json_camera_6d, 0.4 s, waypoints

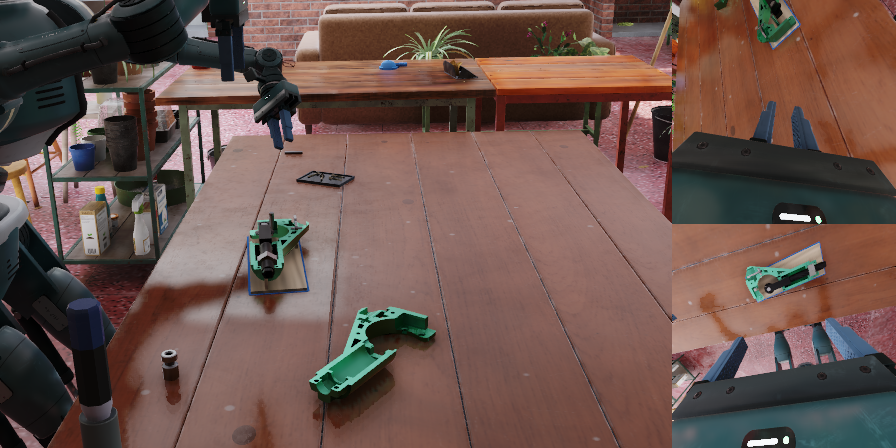R -173 -264 1462, 2 94 34, -4 34 -94, 110. L -115 -183 1884, 19 87 -45, -67 45 59, 23. Base. Camera 591, -2 -94 -34
{"right": {"position": [-0.173, -0.264, 1.462], "rotation": [0.999, -0.009, -0.046, -0.041, 0.338, -0.940], "gripper": 0.110}, "left": {"position": [-0.115, -0.183, 1.884], "rotation": [-0.722, -0.193, -0.665, -0.667, 0.452, 0.592], "gripper": 0.023}, "base": [0.000, 0.000, 0.000]}

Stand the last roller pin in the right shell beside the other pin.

{"right": {"position": [-0.173, -0.264, 1.462], "rotation": [0.999, -0.009, -0.046, -0.041, 0.338, -0.940], "gripper": 0.110}, "left": {"position": [-0.120, -0.220, 1.997], "rotation": [-0.838, 0.221, -0.499, -0.392, 0.391, 0.833], "gripper": 0.023}, "base": [0.000, 0.000, 0.000]}
